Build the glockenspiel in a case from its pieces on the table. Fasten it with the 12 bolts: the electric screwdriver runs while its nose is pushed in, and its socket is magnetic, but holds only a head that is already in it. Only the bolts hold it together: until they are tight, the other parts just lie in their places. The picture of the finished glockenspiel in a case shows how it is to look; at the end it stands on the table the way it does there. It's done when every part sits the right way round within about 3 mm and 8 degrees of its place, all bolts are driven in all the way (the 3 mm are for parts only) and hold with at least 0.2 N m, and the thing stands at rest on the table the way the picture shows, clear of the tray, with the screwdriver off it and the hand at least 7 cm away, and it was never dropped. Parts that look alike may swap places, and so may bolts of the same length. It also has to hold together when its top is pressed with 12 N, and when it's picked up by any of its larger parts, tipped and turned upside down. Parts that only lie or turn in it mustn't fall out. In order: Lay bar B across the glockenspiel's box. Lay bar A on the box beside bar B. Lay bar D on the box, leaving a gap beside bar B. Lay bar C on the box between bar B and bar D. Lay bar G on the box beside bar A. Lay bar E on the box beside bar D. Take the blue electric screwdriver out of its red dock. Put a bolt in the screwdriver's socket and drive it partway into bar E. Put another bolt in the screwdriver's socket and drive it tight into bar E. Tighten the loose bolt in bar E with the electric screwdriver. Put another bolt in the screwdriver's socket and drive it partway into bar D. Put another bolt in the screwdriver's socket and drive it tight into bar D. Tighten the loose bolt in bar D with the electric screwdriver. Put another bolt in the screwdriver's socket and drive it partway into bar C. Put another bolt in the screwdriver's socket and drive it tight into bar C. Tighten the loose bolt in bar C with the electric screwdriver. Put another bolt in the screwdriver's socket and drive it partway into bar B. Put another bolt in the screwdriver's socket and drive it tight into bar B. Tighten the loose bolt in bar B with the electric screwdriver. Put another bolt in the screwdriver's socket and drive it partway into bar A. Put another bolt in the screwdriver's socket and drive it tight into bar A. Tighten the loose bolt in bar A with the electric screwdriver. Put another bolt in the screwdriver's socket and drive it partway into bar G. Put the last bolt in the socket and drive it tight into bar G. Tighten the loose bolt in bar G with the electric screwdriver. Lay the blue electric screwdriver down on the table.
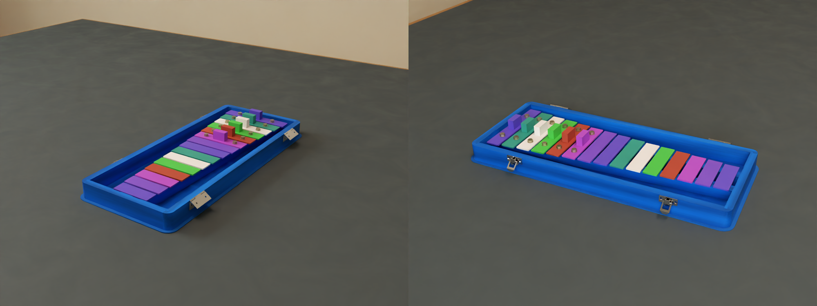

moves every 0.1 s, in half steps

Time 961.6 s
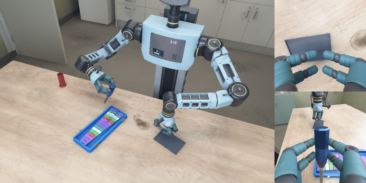C542 R463707480573550453444503417020t519484628i519520631m481520630r481483629e452698574 L543728429507600500436504577009t519512609i519488609m481488609r481512609e617669436

R400546550555500581500
R403548551555500582500
R404550551555500581500
R405554548555500581500
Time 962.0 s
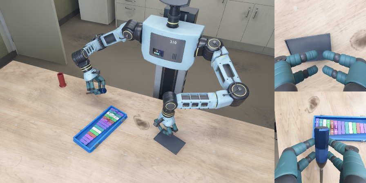C542 R445715489541588475443503418020t519484628i519520631m481520630r481483629e440683575 L543728429507600500436504577009t519512609i519488609m481488609r481512609e617669436

R411562545552500575500
R425576539543500564500
R444588530531502549500
R468590521518500529500
